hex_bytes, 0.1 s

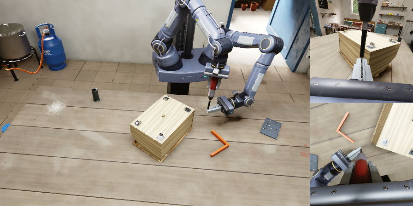R 301 703 905, 0 100 1, -97 0 26, 32. L 310 876 908, -95 16 -26, -26 0 97, 2. Base. Camera 1033, 1 67 74, 100 -1 0

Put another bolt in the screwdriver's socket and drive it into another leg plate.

7FC801816800800800CDC800800800800800800FEE800800800
